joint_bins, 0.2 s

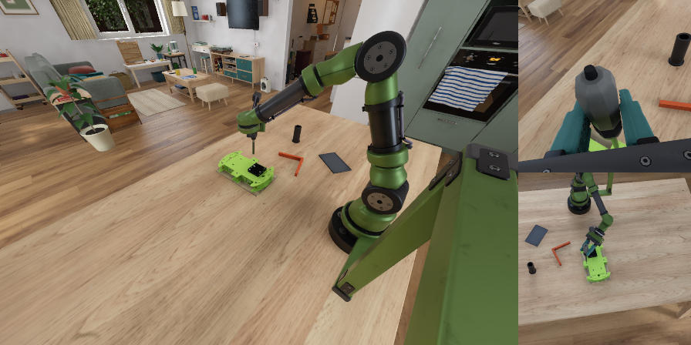R joints 0 21 21 108 -102 72 -79, 495 -25 218, 56 -66 -50, -77 -64 -2, 36. Camera 37 439 553, 50 -54 -67, -73 -68 0

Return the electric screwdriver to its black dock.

127 133 125 116 139 146 143 0
